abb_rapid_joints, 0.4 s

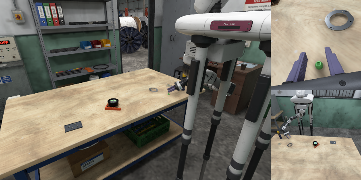R joints 111 62 -103 99 -61 58 -79, 634 -226 46, 55 67 -50, 77 -63 0, 38. Torso joints 675. Base. Camera -299 784 678, 75 -50 -42, -56 -83 -2
MoveAbsJ [110.6,61.5,-102.7,99.0,-61.4,58.5,-78.7], vmax, fine, tool0;
g_MoveTo 37.8;
Set_torso [674.8];
Set_base [0.0,0.0,0.0];

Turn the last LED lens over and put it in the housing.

MoveAbsJ [111.0,60.1,-103.7,97.0,-61.7,58.8,-81.0], vmax, fine, tool0;
g_MoveTo 34.8;
Set_base [0.0,0.2,0.0];
